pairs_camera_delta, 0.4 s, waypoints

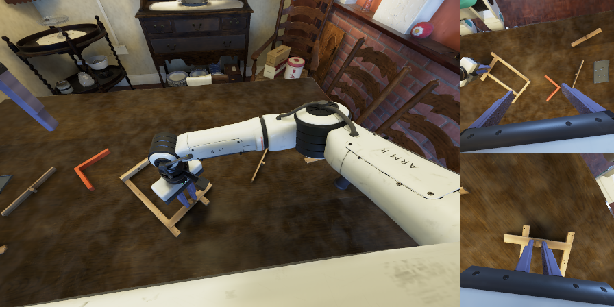R -134 151 568, 0 61 79, -64 61 -47, 22. L -448 -57 359, 0 61 80, -99 10 -8, 128. Base. Head -7 53. Camera 586, 0 -61 -80

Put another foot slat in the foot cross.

R: position x=+38 y=-42 z=-36 rotation rx=+0.1 ry=+4.0 rz=+5.4 grip=+4 | L: position x=+0 y=+0 z=+0
